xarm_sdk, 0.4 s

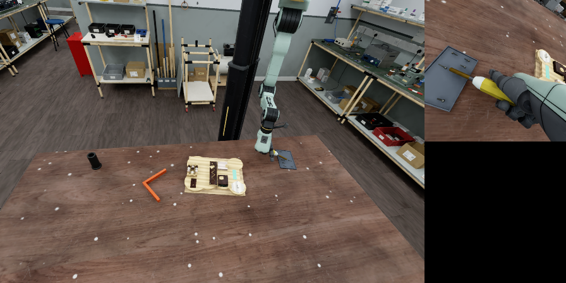R 250 -323 777, -14 44 -89, 29 -84 -46, 0, tips 80 114 95, 28 40 85, 7 38 69, -16 37 60. Base. Camera 407 -1215 1592, -37 64 -68, 82 57 9
arm.set_servo_cartesian([250.1, -323.4, 776.7, -152.6, -0.3, 18.9])
arm.set_gripper_position(0)
arm.move_thumb(80.1, 114.3, 95.0)
arm.move_index(28.0, 40.4, 84.8)
arm.move_middle(6.5, 38.4, 69.5)
arm.move_ring(-15.9, 37.0, 60.0)
base.move(0.0, 0.0, 0.0)

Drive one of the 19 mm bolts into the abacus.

arm.set_servo_cartesian([257.0, -318.9, 769.2, -152.8, -0.5, 18.9])
arm.move_thumb(78.7, 114.0, 95.6)
arm.move_index(28.3, 40.9, 81.9)
arm.move_middle(6.4, 42.4, 68.5)
arm.move_ring(-15.9, 41.8, 58.5)
